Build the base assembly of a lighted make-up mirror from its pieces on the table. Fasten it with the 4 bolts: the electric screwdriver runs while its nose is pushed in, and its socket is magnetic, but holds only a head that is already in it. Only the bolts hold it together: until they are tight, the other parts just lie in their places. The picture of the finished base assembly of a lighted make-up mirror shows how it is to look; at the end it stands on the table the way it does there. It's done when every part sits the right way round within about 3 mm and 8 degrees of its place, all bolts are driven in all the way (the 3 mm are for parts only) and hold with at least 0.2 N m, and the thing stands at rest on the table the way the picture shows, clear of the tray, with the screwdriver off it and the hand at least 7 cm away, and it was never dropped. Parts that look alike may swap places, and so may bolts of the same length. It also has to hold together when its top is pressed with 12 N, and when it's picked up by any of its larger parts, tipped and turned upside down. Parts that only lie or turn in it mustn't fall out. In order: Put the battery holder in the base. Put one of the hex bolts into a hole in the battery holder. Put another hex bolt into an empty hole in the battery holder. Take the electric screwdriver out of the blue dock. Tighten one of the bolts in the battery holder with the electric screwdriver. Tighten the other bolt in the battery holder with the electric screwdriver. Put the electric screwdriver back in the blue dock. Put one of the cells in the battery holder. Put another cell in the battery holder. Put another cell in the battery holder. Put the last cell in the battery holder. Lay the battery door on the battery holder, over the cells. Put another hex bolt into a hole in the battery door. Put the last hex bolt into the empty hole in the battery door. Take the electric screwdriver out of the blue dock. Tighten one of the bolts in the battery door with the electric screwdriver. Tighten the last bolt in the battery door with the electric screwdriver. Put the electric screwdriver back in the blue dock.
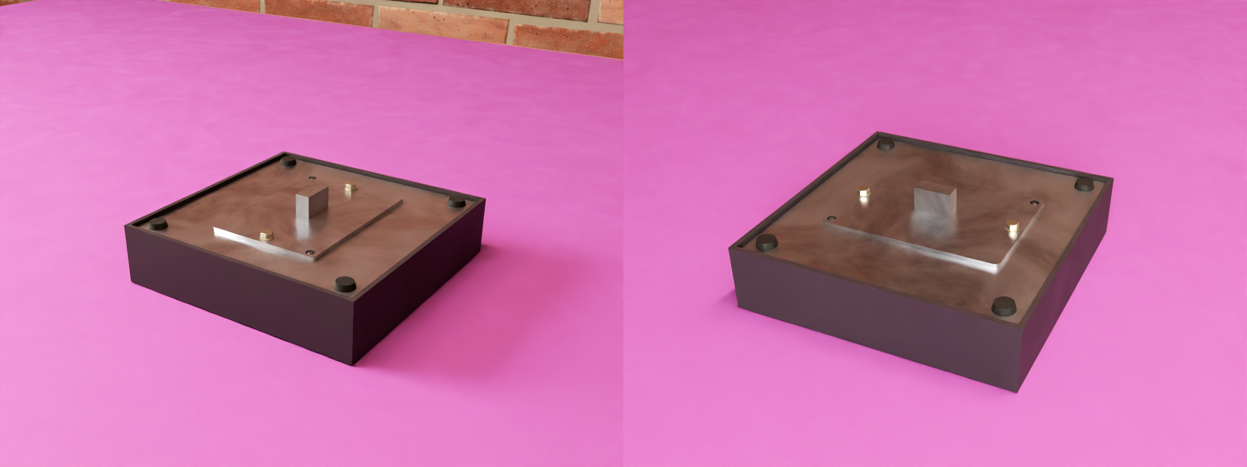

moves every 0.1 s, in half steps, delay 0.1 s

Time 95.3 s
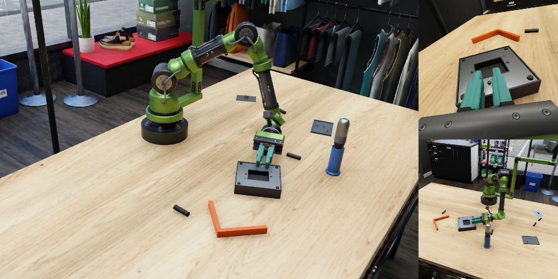C529 R553675524473524407404500527006e538591588

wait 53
R500498500
R500492500
R499482501503500500500
R499472501507500499500
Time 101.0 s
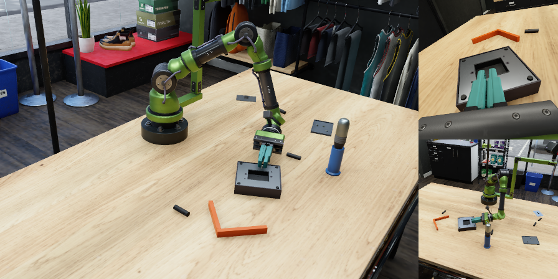C529 R553674524473524407404500527006e537589589

R500456497513500496500
R499442493520498495500
R497432491528496492500
R496430490535496491500
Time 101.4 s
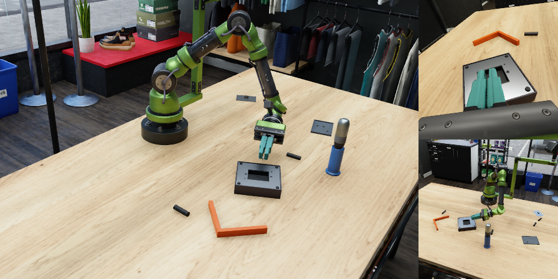C529 R553663523476536410403500526006e524575585

R494440489543496489500
R494452489548494489500
R494468489551494489500
R496482487552494488500
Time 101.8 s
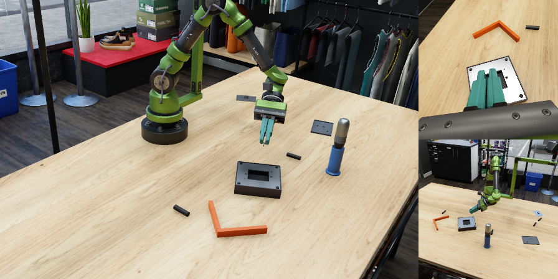C529 R552651521483565426402499522006e504562579

R497496489555492488500
R496508490555492488500
R496526490554494489500
R496542490551494492500
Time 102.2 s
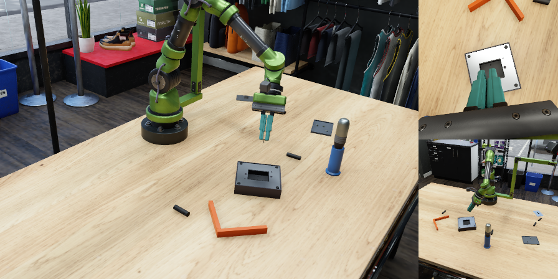C529 R551651518493590457401500517006e497560573

R496560490548492492500
R497572491543494492500
R496574493534496495500
R497568494527496496500
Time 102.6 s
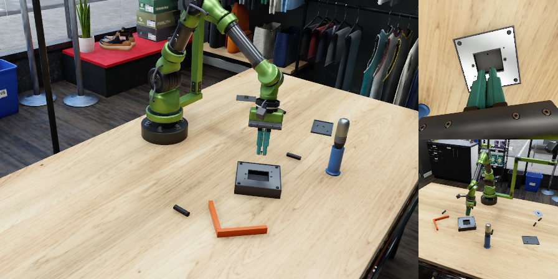C529 R550665516499599489401500513006e500565560

R499556496517498497500
R499542499509498497500
R500530500
R500520500500500500500
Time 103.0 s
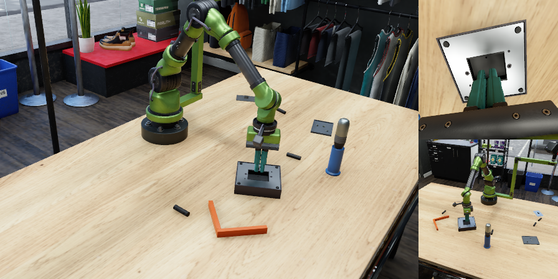C529 R550676515501600500401501511006e503570553

R500512500
R500506500
hold
hold
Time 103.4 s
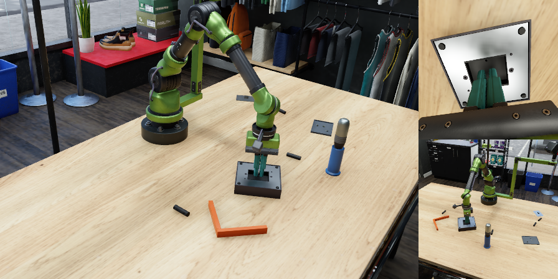C529 R550678515501600500401501511006e503570553

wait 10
R499502501
R500506503
R500508503
R500506503
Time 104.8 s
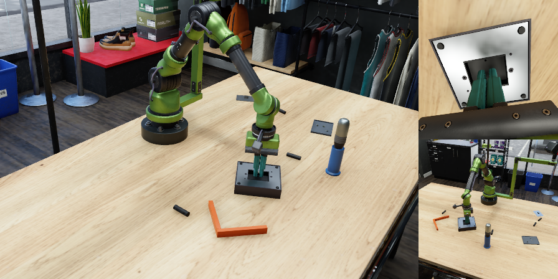C529 R550679516500600500401500511006e504571552

R500506500
hold
R500504500
R500504500
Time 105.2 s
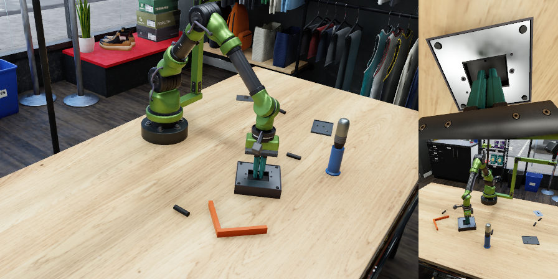C529 R550680516500600500401500511006e504571552

R500504500
hold
R501502499
hold
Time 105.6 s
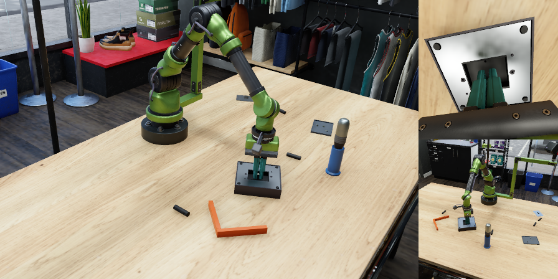C529 R550681516500600500401500511006e504571552

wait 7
R500500500
hold
R501502501
hold
R500504500
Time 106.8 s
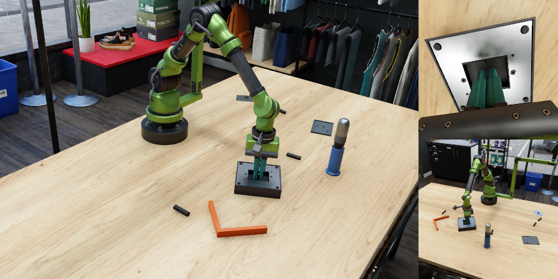C529 R550681516500600500401500511006e505571552

hold
R499502501
R499504501500500500514
R500504500500500500507
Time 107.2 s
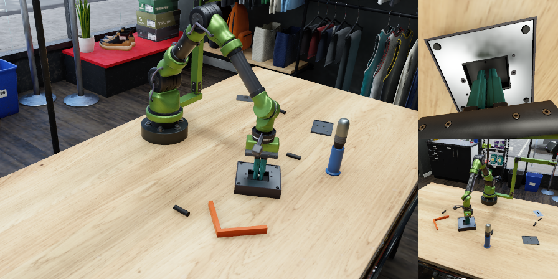C529 R550681516500600500401500511006e505572552

hold
hold
hold
hold
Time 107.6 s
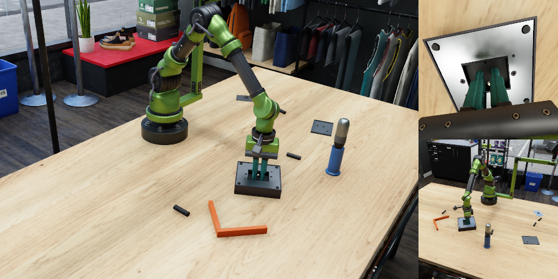C529 R550682516501600500401501511013e505572551

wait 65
R500498500
R500496500
R500490500
R500482500500500500511
R500470503
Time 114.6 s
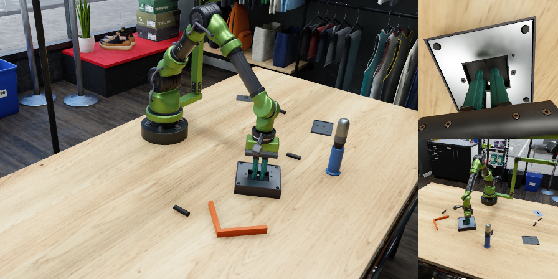C529 R550680516501600500401501511013e504571552

R501460504501502501500
R507458510501512501500
R515464521500522500500
R525476534500534500500
